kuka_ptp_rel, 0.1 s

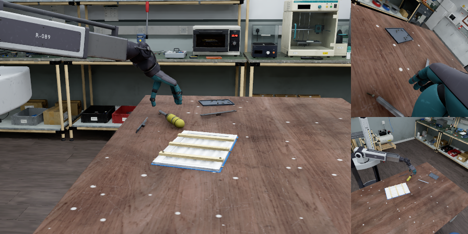R joints -57 79 156 -22 -48 37, 480 594 825, 0 0 -100, 87 49 0, 83, tips 15 -3 122, 21 97 121, 4 94 123, -13 98 120, -28 92 103. Torso joints 645. Base. Camera 647 -892 1165, -8 96 -26, 100 8 0

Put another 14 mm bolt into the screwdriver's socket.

PTP_REL {A1 0.93, A2 -0.06, A3 -4.9, A4 0.60, A5 0.37, A6 -1.14}
GRIP(65.7)
SET_thumb({thumb_x 0.2, thumb_y 3.2, thumb_z 0.2})
SET_index({index_x 0.0, index_y -2.0, index_z 0.2})
SET_ring({ring_x 0.0, ring_y -3.6, ring_z 0.0})
SET_little({little_x 0.1, little_y -0.9, little_z 0.4})
